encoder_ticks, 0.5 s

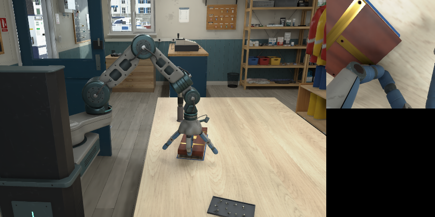R joints 36 45 39 105 0 36 108, 259 -482 809, 0 0 -100, -99 14 0, 0, tips 0 -5 157, 116 0 145, 0 7 158, -116 0 145. Torso joints 588. Base. Camera -907 -449 1374, 95 7 -30, 7 -100 -1
2456,2557,2493,3242,2047,2457,3273,0,0,-5,157,116,0,145,0,7,158,-116,0,145,588,0,0,2048

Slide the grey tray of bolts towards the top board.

2460,2566,2469,3254,2047,2469,3261,0,0,-3,155,116,0,145,0,2,155,-116,0,145,588,0,0,2048
